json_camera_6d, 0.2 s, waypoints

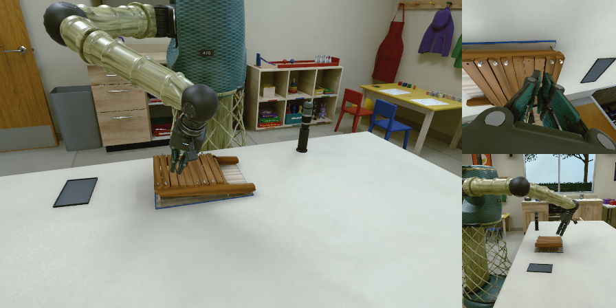R -151 27 804, -35 62 70, -93 -30 -19, 6. Base. Camera 517, 2 -89 -45
{"arm": {"position": [-0.151, 0.027, 0.804], "rotation": [-0.090, 0.725, -0.683, -0.934, -0.300, -0.195], "gripper": 0.006}, "base": [0.000, 0.000, 0.000]}

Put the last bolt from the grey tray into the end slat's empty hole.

{"arm": {"position": [-0.097, 0.032, 0.796], "rotation": [0.101, 0.800, -0.592, -0.961, -0.074, -0.265], "gripper": 0.000}, "base": [0.000, 0.000, 0.000]}
